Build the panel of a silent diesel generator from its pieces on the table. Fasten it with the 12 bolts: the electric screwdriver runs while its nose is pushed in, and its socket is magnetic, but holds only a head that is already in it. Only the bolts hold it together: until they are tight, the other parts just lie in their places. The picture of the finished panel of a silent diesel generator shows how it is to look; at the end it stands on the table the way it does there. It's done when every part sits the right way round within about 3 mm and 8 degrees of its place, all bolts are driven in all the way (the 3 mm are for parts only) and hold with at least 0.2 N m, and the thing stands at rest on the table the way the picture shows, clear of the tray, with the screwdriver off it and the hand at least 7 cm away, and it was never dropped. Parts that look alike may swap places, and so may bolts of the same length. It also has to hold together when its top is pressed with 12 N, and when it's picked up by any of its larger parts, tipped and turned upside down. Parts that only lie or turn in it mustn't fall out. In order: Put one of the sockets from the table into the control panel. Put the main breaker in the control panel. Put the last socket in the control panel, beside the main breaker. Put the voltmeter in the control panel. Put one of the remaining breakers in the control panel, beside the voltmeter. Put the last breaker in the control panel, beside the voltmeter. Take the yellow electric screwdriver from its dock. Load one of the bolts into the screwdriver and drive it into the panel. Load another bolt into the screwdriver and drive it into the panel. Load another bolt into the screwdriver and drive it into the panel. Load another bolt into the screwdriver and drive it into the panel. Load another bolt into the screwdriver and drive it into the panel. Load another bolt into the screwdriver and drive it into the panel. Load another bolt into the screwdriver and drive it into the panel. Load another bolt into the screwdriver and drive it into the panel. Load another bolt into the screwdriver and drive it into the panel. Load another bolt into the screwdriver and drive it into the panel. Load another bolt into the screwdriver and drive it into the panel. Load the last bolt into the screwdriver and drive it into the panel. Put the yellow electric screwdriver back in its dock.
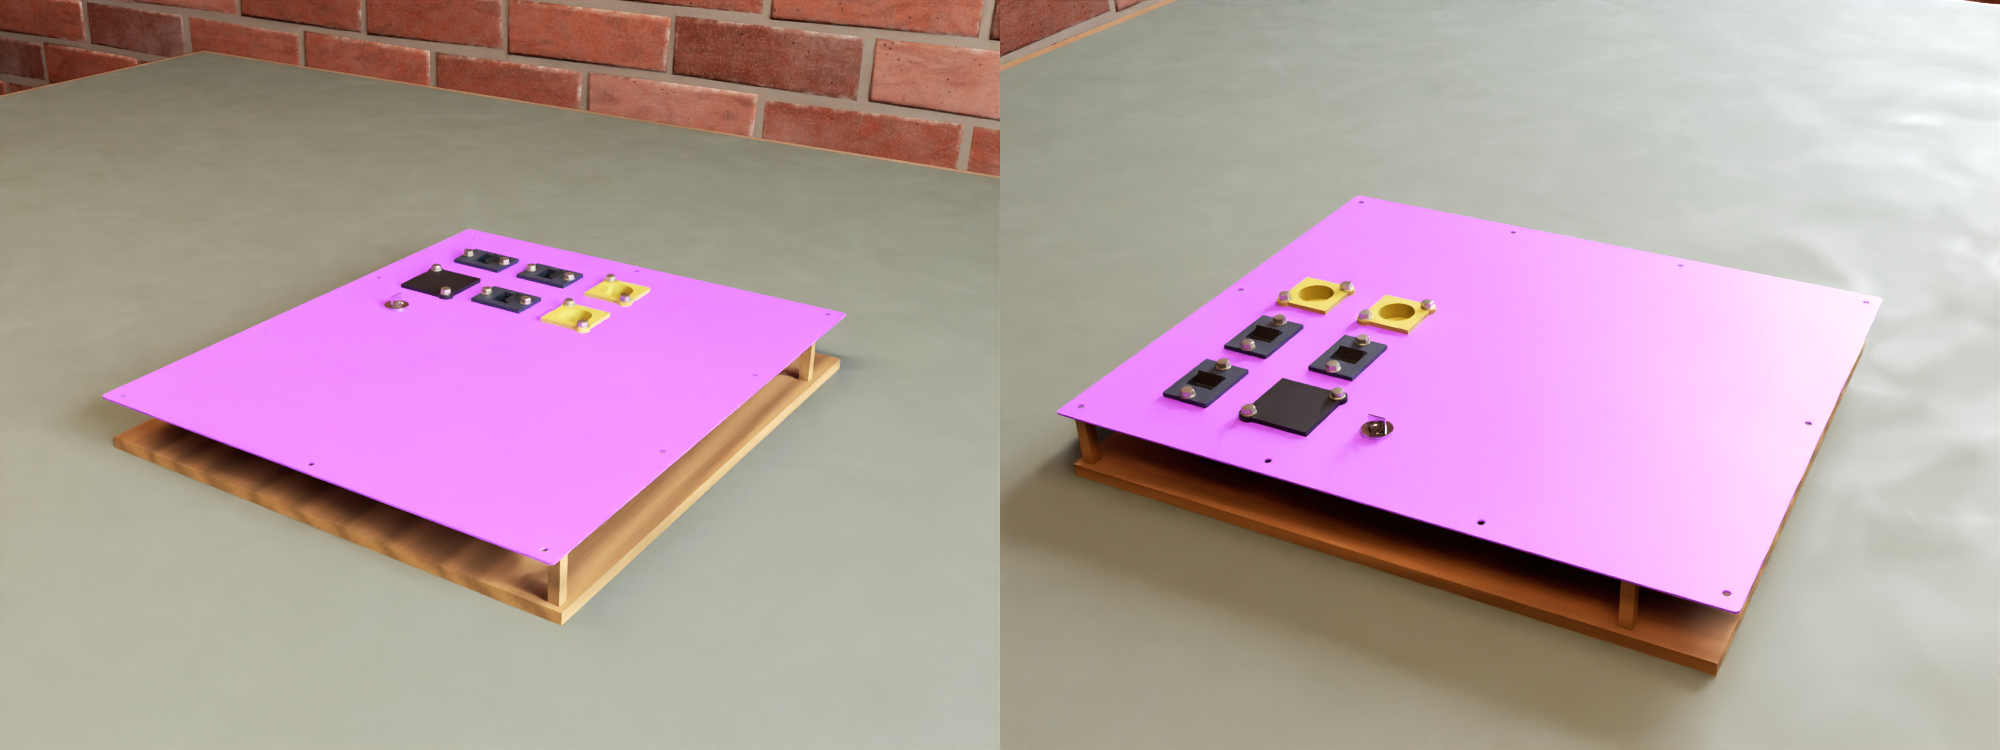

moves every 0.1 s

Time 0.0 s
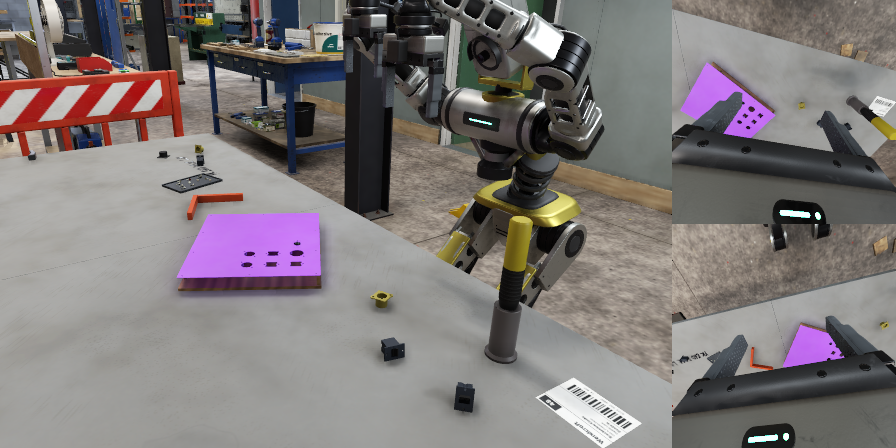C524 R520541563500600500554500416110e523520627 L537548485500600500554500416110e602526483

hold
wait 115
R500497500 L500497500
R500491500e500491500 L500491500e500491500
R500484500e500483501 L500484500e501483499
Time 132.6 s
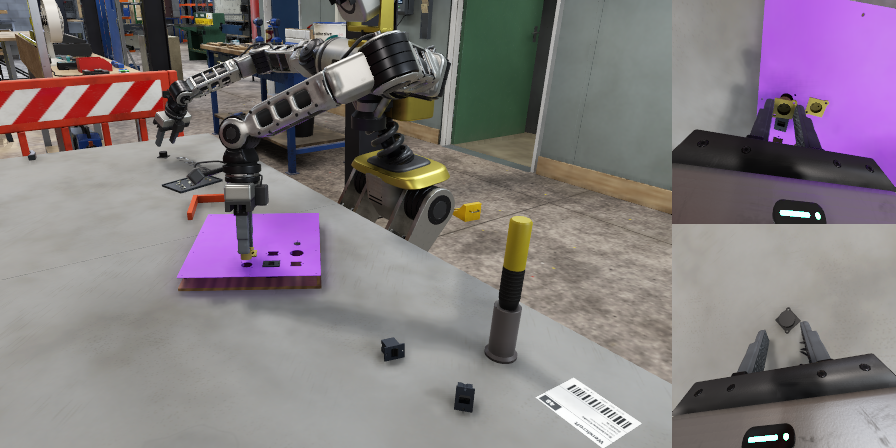C524 R358613682455582534561500579045e446543687 L462611468501598481501519598028e525525468

hold
hold
R500501499
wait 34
R500500500500500500494
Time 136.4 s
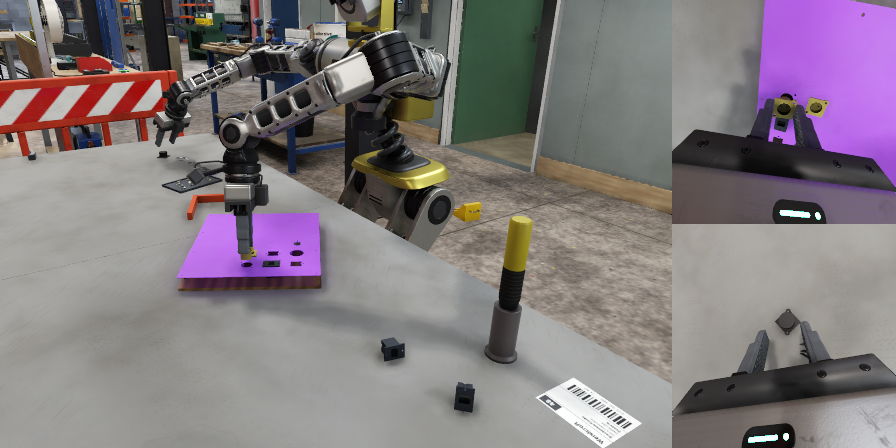C524 R357613682455582534561501579045e446543687 L462611468501598481501519598028e525525468

R500501501 L500502500
R499503502 L500505500499500499500
R497507504500499500500 L500506499
R495511506500498500500 L500505499499500499500e499507500
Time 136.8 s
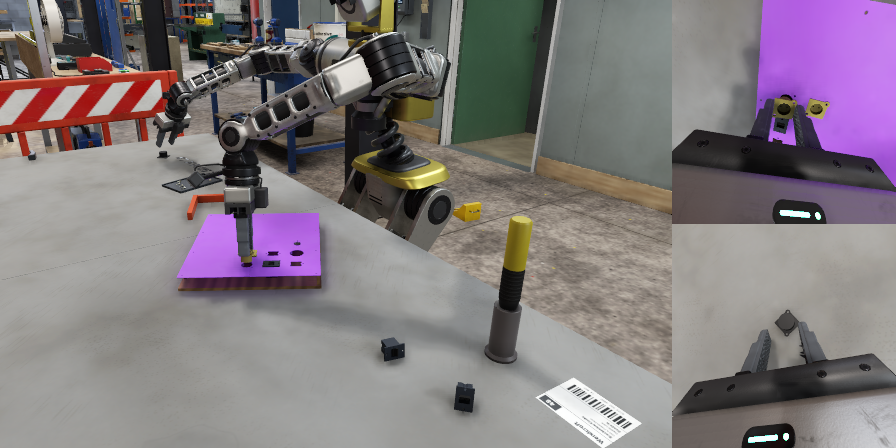C524 R357614683454582534561501579039e446544687 L462612468502598480501520598028e524526468

R493513507 L500504499
R492514508500499500500 L501504500e502508498
R492512507 L500502500
R495511505 L500502501
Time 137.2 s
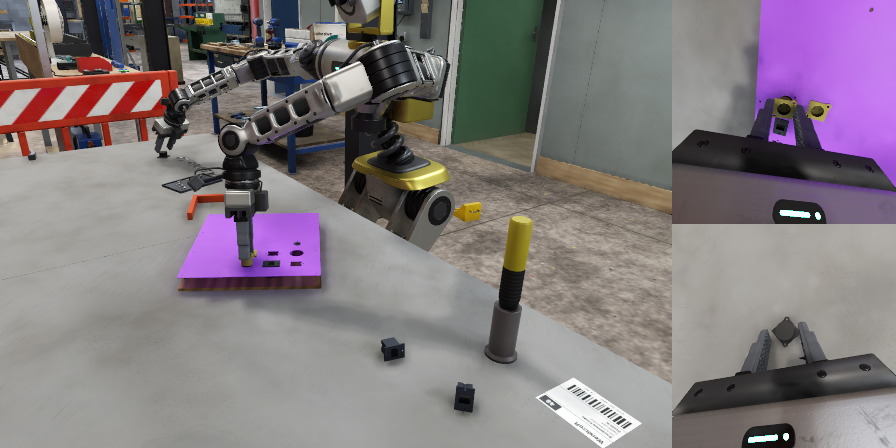C524 R354620686454582533559501581039e444548685 L462614468502598480501520598028e525529468

R496508503 L499501502
R497505502 L500501503
R498502501
R499500500500500501485 L500501501
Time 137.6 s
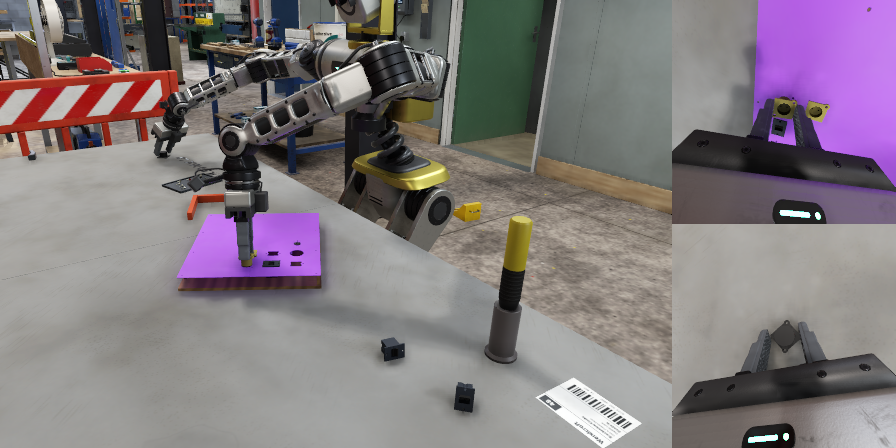C524 R352622687454582533559501581039e443550684 L461614468502598479501521598028e524529468

L500501501502500500500
L500501501505500500500
L500501500507500500500
R500501500500500500490 L500502500508500500500
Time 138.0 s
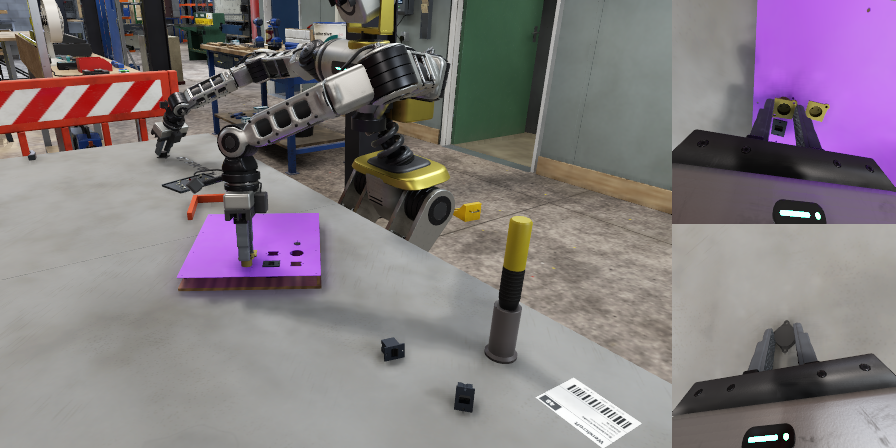C524 R352622687453582533559501581026e443550684 L461614468502599483501517599028e525530467

R500501500500500500490 L500502500507501501500
R500501500500500499490 L500502500507500501500
L500501500507500500500
L500502500506500500500
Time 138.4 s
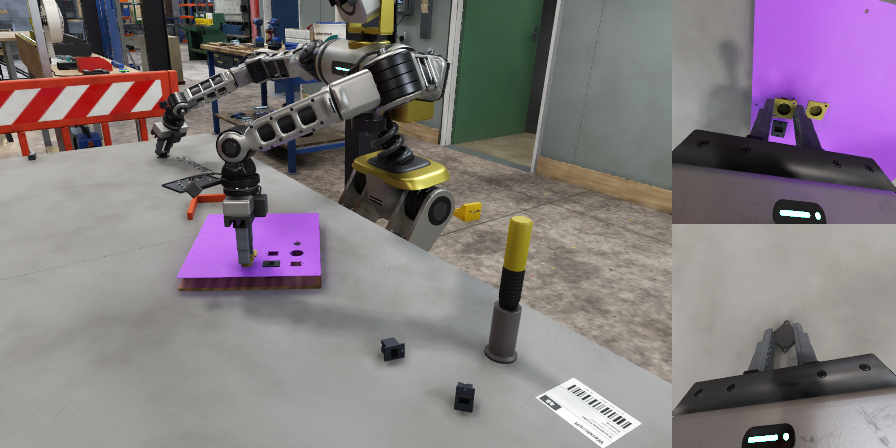C524 R352622687454582533559500581026e443550684 L461615468502600495501505600028e527532466

L500502500504500500500
hold
L500500500
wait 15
L500501500
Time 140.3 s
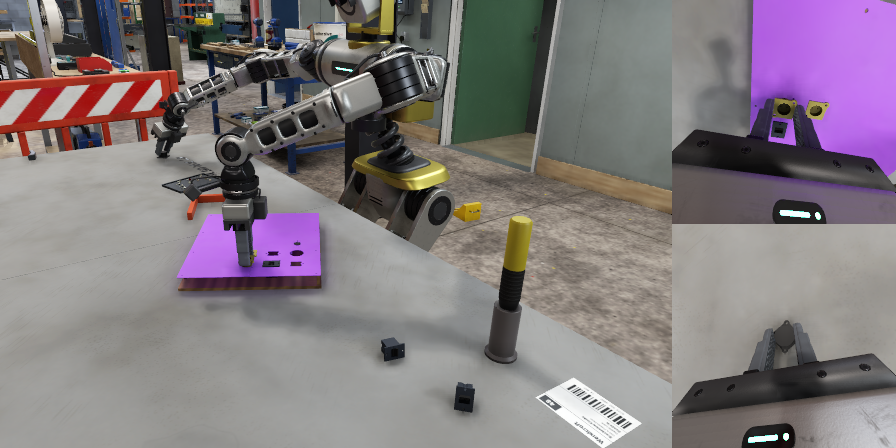C524 R352622687454582533559500581026e443550684 L462616468502600499501501600028e527533466

L500502500
L500504500
L500505499
L500504499
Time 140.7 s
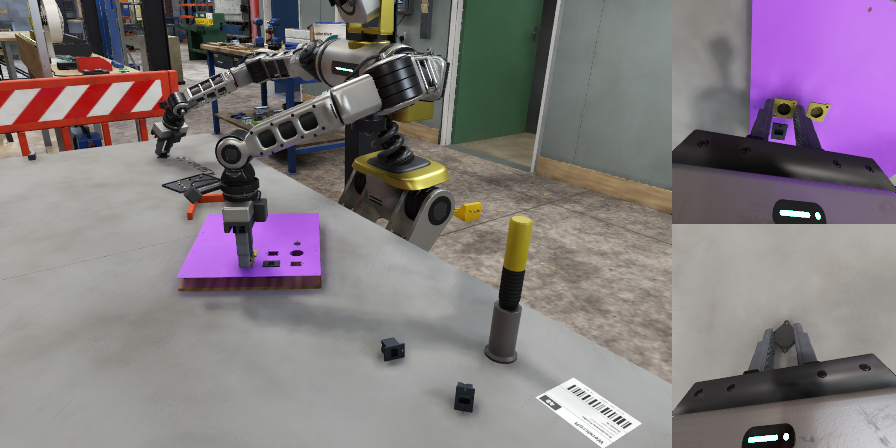C524 R352622687454582533559500581026e443550684 L462617467502600499501501600028e527534466

L500503499500500500514
L500502499500500500507
hold
hold
